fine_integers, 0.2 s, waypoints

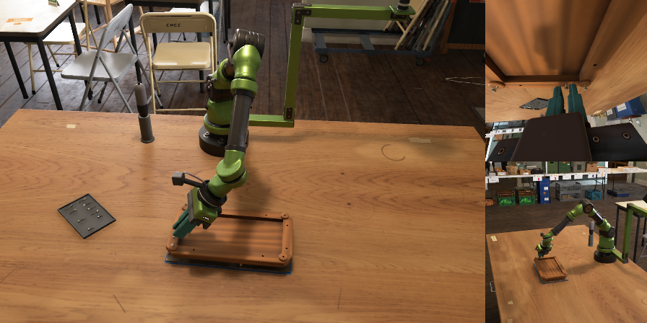R 471 -64 67, 9 -59 -80, 98 20 -4, 11. Camera 1166 121 830, -79 -4 -61, -6 100 1
47124,-6450,6695,16342,20359,-5861,1121

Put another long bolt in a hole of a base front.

46122,-7845,7695,18346,19850,-5533,1121
